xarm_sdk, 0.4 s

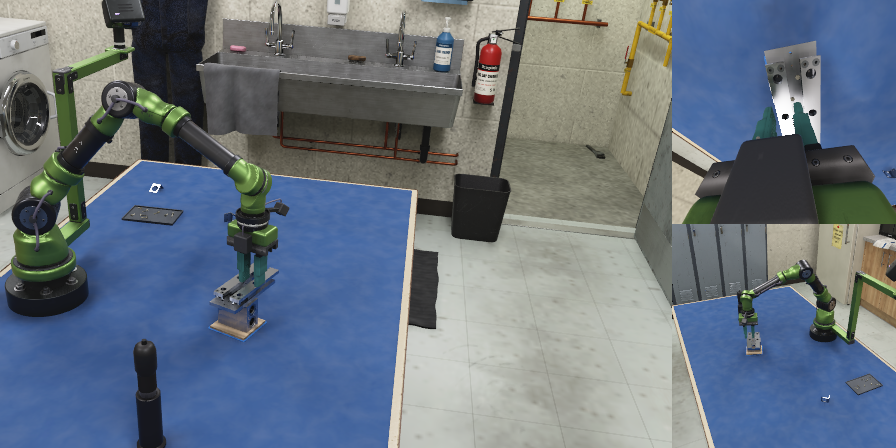R 468 0 117, 0 0 -100, -95 32 0, 28. Camera 770 -1210 832, -10 90 -42, 99 14 6
arm.set_servo_cartesian([468.5, 0.3, 116.7, 179.9, -0.1, -108.9])
arm.set_gripper_position(250)

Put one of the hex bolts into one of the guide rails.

arm.set_servo_cartesian([456.9, 61.8, 130.5, 177.8, -1.4, -88.5])
arm.set_gripper_position(196)
